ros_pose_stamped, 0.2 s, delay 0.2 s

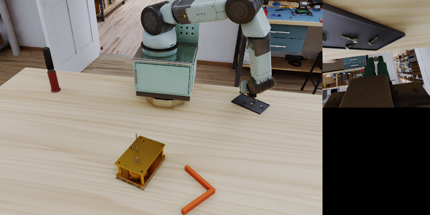R -56 369 50, -77 -13 -63, 17 -99 0, 11. Camera 1126 196 719, -81 -16 -56, -19 98 0
pose: {position: {x: -0.0560, y: 0.3685, z: 0.0496}, orientation: {x: 0.898, y: 0.077, z: -0.431, w: 0.036}}
gripper: {position: 0.0107}

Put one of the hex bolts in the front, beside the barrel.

pose: {position: {x: -0.0434, y: 0.3653, z: 0.0591}, orientation: {x: 0.901, y: 0.090, z: -0.424, w: 0.024}}
gripper: {position: 0.0000}
